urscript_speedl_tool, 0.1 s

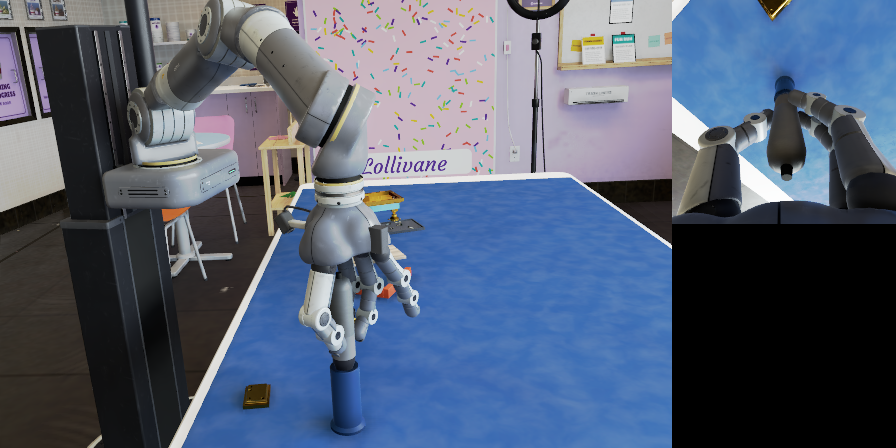R -7 361 727, 0 100 1, 63 -1 78, 23, tips 0 -22 174, 30 13 177, 0 24 177, -30 107 170. Base. Camera 504, -2 28 96, 100 6 0

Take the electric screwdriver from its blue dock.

speedl(in_tool([-0.004, 0.000, -0.050, 0.00, 0.00, 0.00]), a=5)
rq_move(242)
set_thumb([0.000, 0.000, 0.000])
set_index([0.000, 0.000, 0.000])
set_middle([0.000, 0.000, 0.000])
set_ring([0.000, -0.024, 0.014])
set_base([0.000, 0.000, 0.00])
